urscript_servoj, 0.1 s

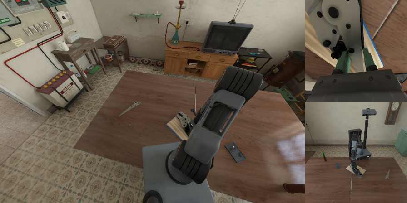R joints 41 36 134 1 10 127, 293 -200 44, 0 0 -100, 20 -98 0, 38. Torso joints 518. Base. Camera 15 156 779, 61 -8 -78, -13 -99 0
servoj([0.7178, 0.6238, 2.3356, 0.0231, 0.1732, 2.2117])
rq_move(153)
set_torso([0.518])
set_base([0.000, 0.000, 0.0000])

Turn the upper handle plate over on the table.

servoj([0.7143, 0.5795, 2.3531, 0.0220, 0.2011, 2.2160])
set_base([0.000, 0.000, -0.0005])
